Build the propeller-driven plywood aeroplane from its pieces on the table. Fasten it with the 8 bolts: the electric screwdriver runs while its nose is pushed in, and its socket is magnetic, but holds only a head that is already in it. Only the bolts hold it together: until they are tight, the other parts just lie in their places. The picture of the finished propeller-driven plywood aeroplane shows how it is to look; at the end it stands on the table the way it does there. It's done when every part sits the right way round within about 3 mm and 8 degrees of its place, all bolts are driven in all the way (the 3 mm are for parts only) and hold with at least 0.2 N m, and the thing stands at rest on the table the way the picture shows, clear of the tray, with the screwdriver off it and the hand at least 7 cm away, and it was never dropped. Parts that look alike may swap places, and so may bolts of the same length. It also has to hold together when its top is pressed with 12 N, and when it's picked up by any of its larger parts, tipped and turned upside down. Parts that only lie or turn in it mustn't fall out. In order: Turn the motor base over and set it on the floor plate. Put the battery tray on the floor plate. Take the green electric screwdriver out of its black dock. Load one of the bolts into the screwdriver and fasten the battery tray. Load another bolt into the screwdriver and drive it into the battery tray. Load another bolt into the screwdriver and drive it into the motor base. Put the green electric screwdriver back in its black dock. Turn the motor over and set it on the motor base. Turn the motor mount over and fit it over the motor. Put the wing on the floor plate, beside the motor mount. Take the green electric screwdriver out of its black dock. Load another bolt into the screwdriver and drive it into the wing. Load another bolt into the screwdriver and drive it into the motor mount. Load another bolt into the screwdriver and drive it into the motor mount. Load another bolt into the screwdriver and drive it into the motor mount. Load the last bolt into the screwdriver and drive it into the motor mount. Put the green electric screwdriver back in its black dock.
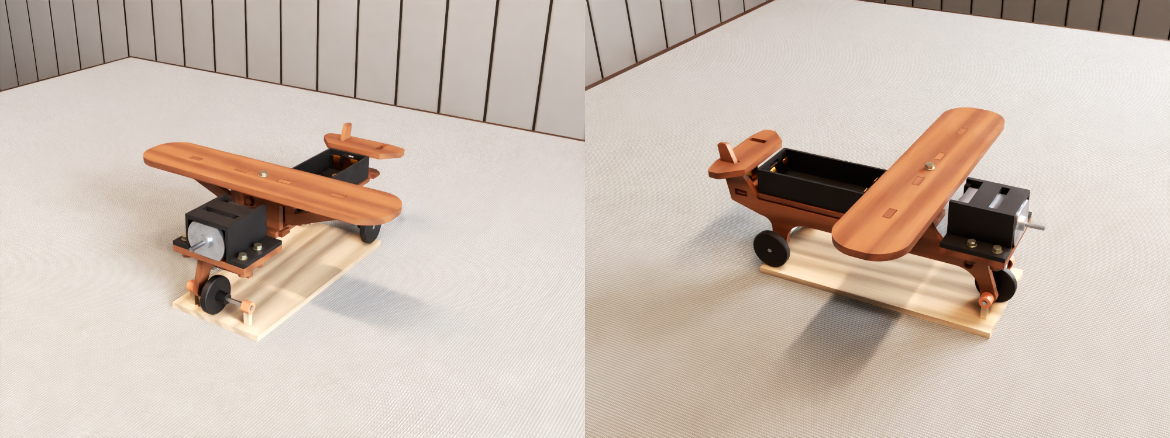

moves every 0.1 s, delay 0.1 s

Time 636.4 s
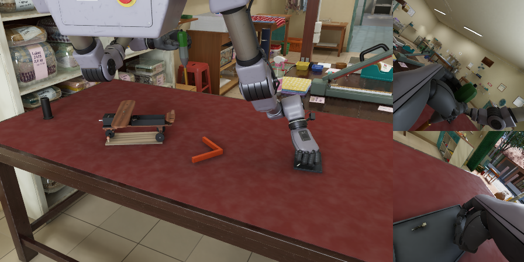C525 R599658509500600500530500404000t516539607i521552608m505543569r489540561l473538556e543571479 L486558567553511416416520449027t516475624i522433626m505433625r488434622l469439610e420569517

Li499519494r498504499
Li499519494r498504499
Li499519494r498504499l500501500
Li499519494r498504499
Li499519494r498504499
R499501500 Li499519494r498504499
R499499499 Li499519494r498504499l500499500
R499495500 Li499519494r498504499
R499492500i500497499 Li499519494r498504499
R500486501t500503499 Li499519494r498504499
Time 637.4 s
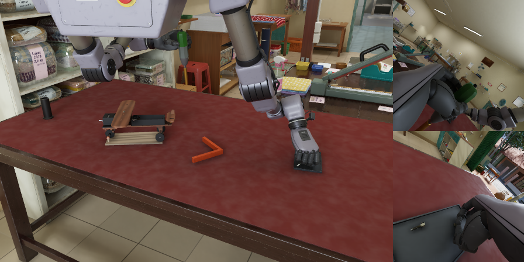C525 R598657509500600500530500404000t516539607i521552609m505543568r488541561l473539555e543572477 L486558567553511416416520449027t516475624i522433626m505433625r488434622l469438610e420569517

R500481500 Li499519494r498504499l500501500
R501483499i500496498 Li499519494r498504499
Rt501504499m500501499r500500499l500500499 Li499519494r498504499
Rt501505498i500495497m500501498 Li499519494r498504499l500499500
Rt501503499i500496498 Li499519494r498504499
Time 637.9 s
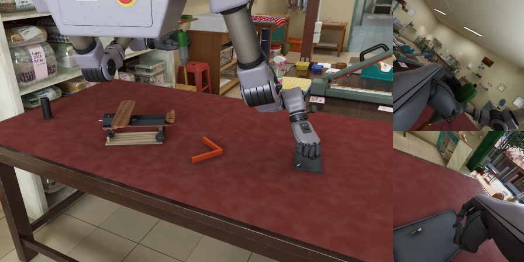C525 R599651508500600500530500404000t515539608i521551609m505544568r488541560l473539554e544573473 L486558567553511416416520449027t516475624i522433626m505433625r488434622l469439610e420569517

Rm500499500 Li499519494r498504499
Li499519494r498504499l500501500
Rm500500501r500500501 Li499519494r498504499
Rl500500501 Li499519494r498504499
Li499519494r498504499l500499500
Li499519494r498504499
Li499519494r498504499
Li499519494r498504499l500501500
Li499519494r498504499
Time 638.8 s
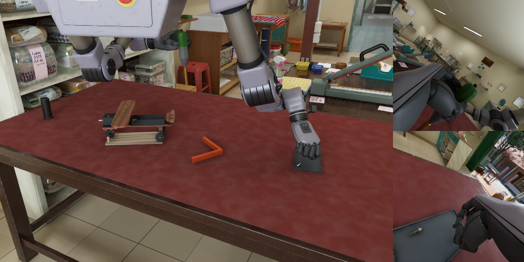C525 R598651508500600500530500404000t515539608i521551609m505544568r488541561l473539555e544573473 L486558567553511416416520449027t516475624i522433626m505433625r488434622l469439610e420569517

Lt503467488i499519494r498504499
Li499519494r498504499l500499500
Li499519494r498504499
Lt504467488i499519494r498504499
Li499519494r498505499l500501500
Li499519494r498505499
Lt505467488i499519494r498505499
Li499519494r498505498l500499500
Li499519494r498505498
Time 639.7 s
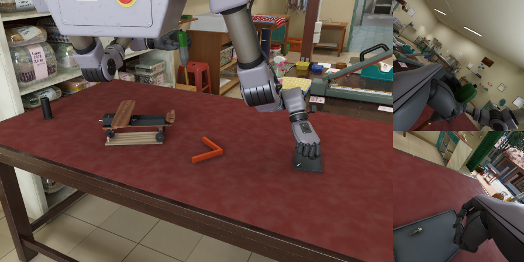C525 R598651508500600500530500404000t515539608i521551609m505544568r488541561l473539555e544573473 L486558567553511416416520449027t515475624i522433626m505433625r488434622l469439610e420569517

Li499519494r498504499
Li499519494r498503499l500501500
Li499519494r498503499
Li499519494r498504499
Li499519494r498504499l500499500
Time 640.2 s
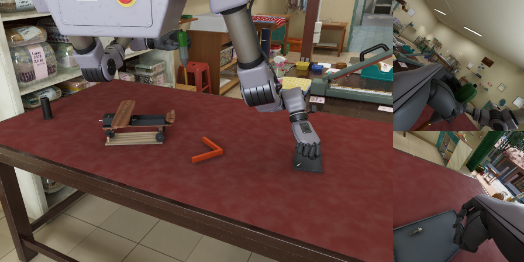C525 R599651508500600500530500404000t515539608i521551609m505544568r488541561l473539555e544573473 L486558567553511416416520449027t515475624i522433626m505433625r488434622l469439610e420569517

R496499502501497501500 Li499519494r498504499
R490496506504493502500 Li499519494r498504499
R480493510507486505500 Li499519494r498504499l500501500
R471489516511479507500 Li499519494r498504499
R464487521513474509500 Li499519494r498504499
R461486523515472509500 Li499519494r498504499l500499500
